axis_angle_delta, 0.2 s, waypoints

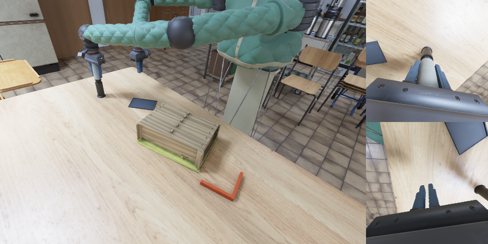R 607 -313 122, 0 0 -100, 88 47 0, 9. L 859 -317 138, 1 0 -100, 48 -88 1, 37. Base. Camera 1028 725 621, -48 -61 -63, -83 55 9

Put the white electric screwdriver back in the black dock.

right position: 0.0 0.0 0.0; rotation: 0.33 0.87 0.37 0.2; gripper: 1.0
left position: -0.1 0.0 0.0; rotation: 0.45 -0.88 -0.13 0.5; gripper: 2.7
base: 0.0 0.0 0.0
